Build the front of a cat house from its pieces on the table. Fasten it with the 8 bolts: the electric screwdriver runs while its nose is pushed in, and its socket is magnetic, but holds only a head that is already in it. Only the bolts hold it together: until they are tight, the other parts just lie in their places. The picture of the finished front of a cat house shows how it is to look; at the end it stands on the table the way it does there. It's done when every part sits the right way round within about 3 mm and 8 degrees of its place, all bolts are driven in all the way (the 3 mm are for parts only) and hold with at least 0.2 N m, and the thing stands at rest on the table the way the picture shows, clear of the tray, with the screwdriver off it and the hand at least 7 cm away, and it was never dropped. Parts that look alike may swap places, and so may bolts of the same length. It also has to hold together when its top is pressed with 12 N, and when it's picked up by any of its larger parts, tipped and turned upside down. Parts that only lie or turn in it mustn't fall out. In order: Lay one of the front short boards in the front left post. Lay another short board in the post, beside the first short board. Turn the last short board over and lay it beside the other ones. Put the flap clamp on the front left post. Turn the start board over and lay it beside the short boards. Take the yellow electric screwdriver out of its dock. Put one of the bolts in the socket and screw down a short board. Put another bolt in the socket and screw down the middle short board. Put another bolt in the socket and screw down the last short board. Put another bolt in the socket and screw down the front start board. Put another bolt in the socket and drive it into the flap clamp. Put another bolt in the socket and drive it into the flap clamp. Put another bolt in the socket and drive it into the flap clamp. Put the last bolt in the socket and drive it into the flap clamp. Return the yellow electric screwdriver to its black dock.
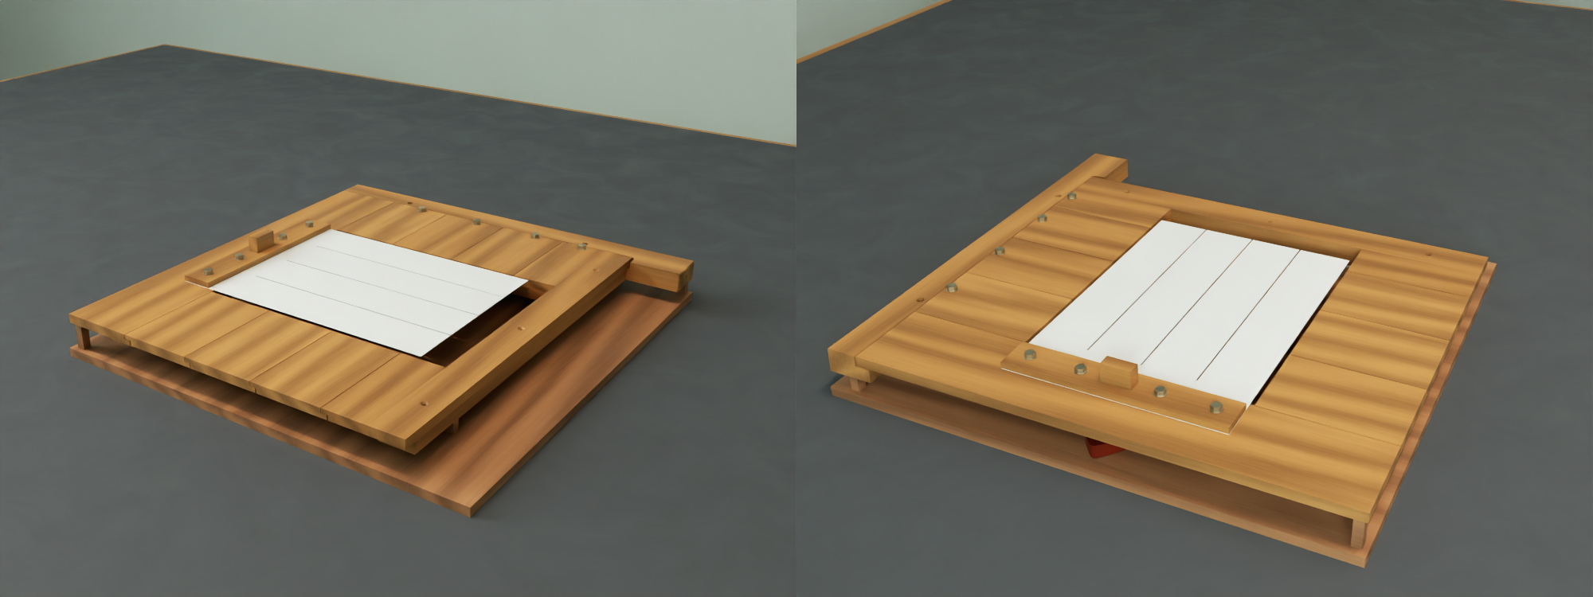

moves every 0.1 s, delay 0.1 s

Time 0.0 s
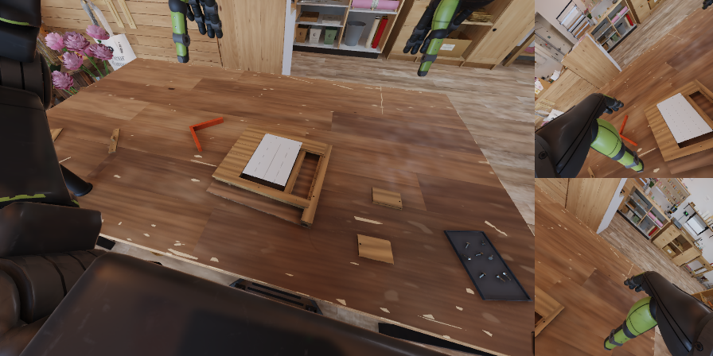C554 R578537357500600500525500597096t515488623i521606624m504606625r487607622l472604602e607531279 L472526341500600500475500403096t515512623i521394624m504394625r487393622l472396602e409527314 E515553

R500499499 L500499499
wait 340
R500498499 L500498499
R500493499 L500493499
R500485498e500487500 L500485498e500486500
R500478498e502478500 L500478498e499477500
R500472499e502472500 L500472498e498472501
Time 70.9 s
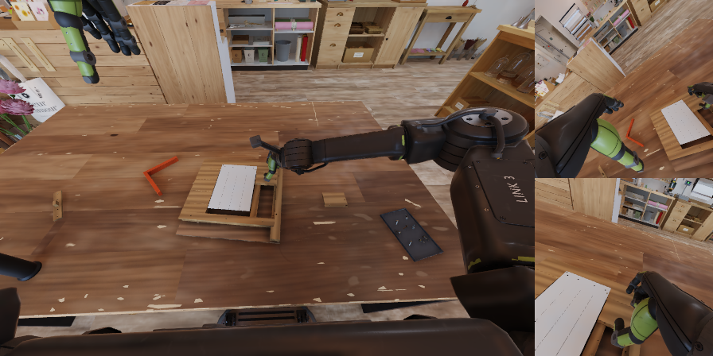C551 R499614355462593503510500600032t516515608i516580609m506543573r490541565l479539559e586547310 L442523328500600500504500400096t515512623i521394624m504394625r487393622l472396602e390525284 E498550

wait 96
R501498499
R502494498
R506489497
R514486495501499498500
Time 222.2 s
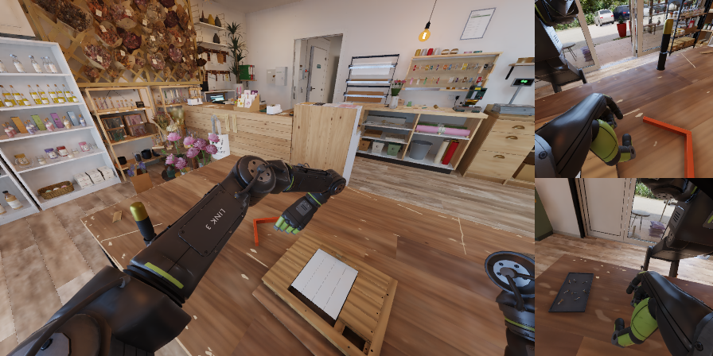C529 R607611258536588470434501425032t515515609i516579609m506543574r490541566l479539560e618539229 L512610368462587530564501576018t517476607i517430608m506456574r490460566l479461560e490547333 E535529

B482568500
B481569500
B481570500
B481572500
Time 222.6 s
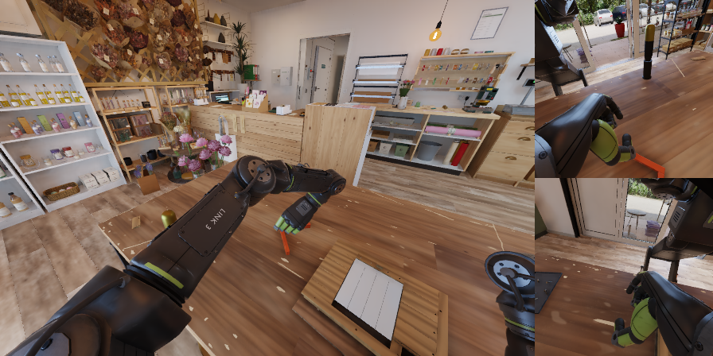C529 R607610258536588470434501425032t515515609i516579609m506543574r490541566l479539560e619539229 L512610368462588530564501576018t517476607i517430608m506456574r490460566l479461560e490547333 E535529

B481573500
R499499500 B481573500
B481572500
B481572500
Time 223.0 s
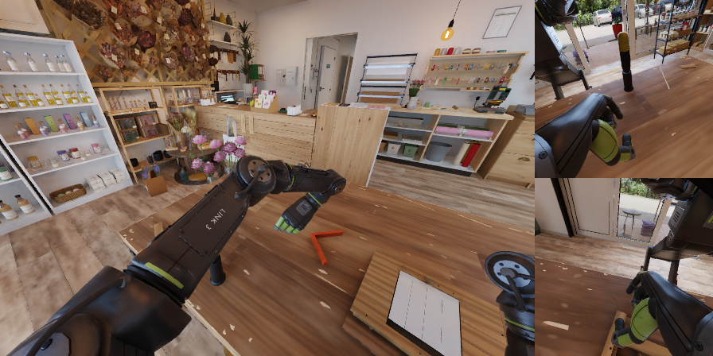C529 R607610258536588470434501425032t515515609i516579609m506543574r490541566l479539560e619539229 L512610368462588530565501576018t517476607i517430608m506456574r490460566l479461560e490547333 E535529

B481571500
B481570500
B482568500
B483566500
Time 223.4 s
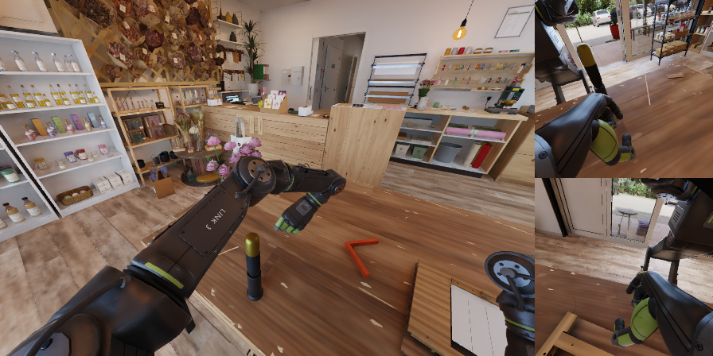C529 R607610258536588470434501425032t515515609i516579609m506543574r490541566l479539560e619539229 L512610368462588530565501576018t517476607i517430608m506456574r490460566l479461560e490547333 E535529

B483564500
B484561500
B485557500
B486553500
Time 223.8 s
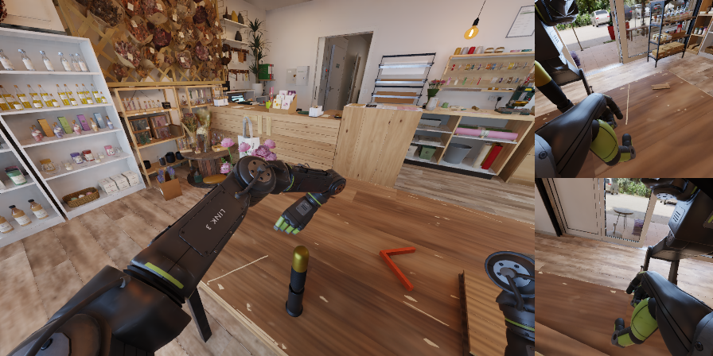C529 R607610258536588470434501425032t515515609i516579609m506543574r490541566l479539560e619539229 L512610368462588530564501576018t517476607i517430608m506456574r490460566l479461560e491547333 E535529

B486550500
B488546500
B489542500
B490537500
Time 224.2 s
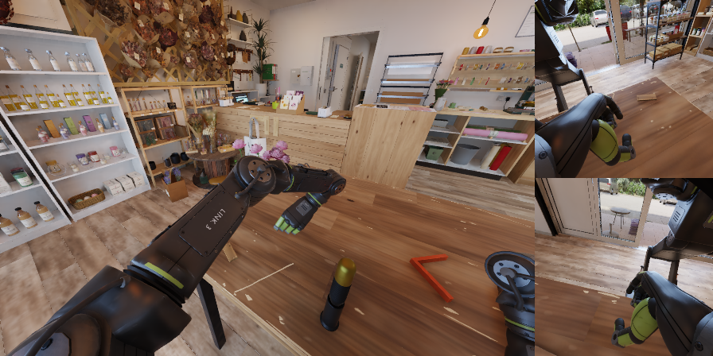C529 R607610258536588470434501425032t515515609i516579609m506543574r490541566l479539560e619539229 L512610368462588530564501576018t517476607i517430608m506456574r490460566l479461560e491547333 E535529

B491532500
B493527500
B495522500
B496517500
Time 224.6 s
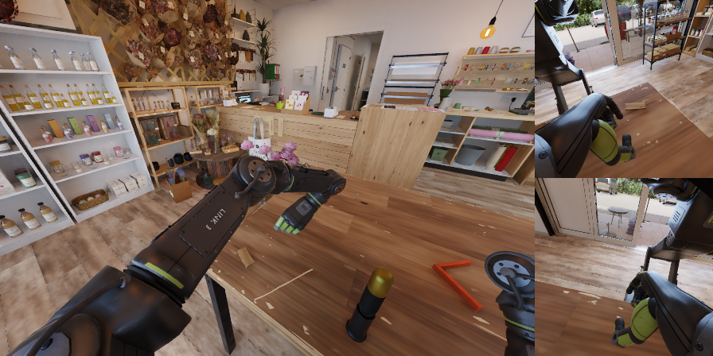C529 R607610258536588470434501425032t515515609i516579609m506543574r490541566l479539560e619539229 L512610368463588530565501576018t517476607i517430608m506456574r490460566l479461560e491547333 E535529

B497512500
B498507500
hold
hold
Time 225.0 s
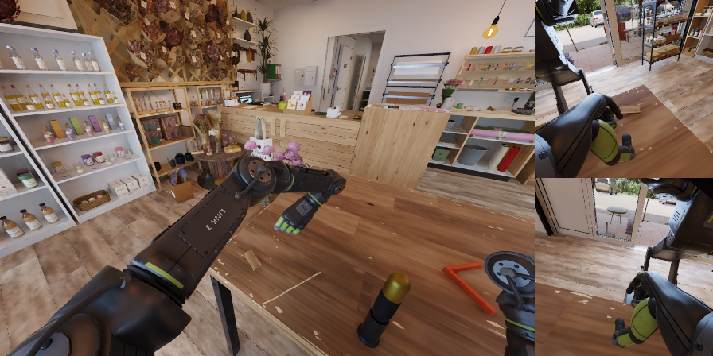C529 R607610258536588470434501425032t515515609i516579609m506543574r490541566l479539560e619539229 L512610368462588530565501576018t517476607i517430608m506456574r490460566l479461560e491547332 E535529

hold
hold
hold
hold
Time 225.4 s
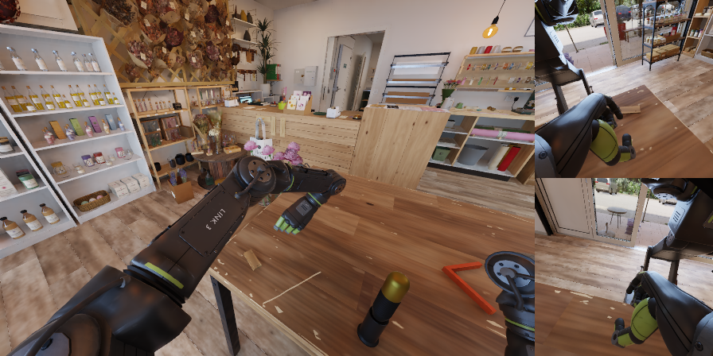C529 R607611258536588470434501425032t515515609i516579609m506543574r490541566l479539560e618539229 L512610368462588530565501576018t517476607i517430608m506456574r490460566l479461560e490547333 E535529

hold
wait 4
E505507
E521528
E541555
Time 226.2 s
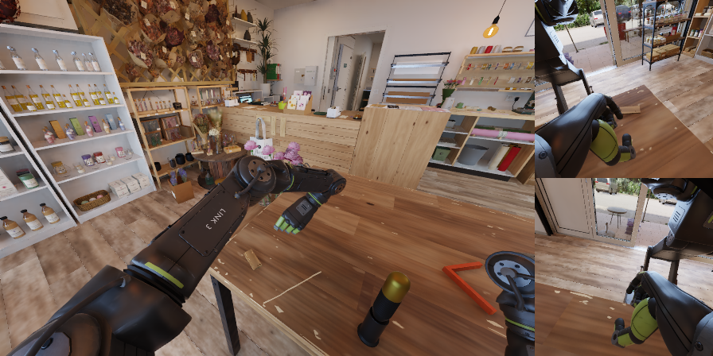C530 R607610258536588470434501425032t515515609i516579609m506543574r490541566l479539560e619539229 L513610368462588530565501576018t517476607i517430608m506456574r490460566l479461560e491547333 E535529

E554572
E551569
E535547
hold
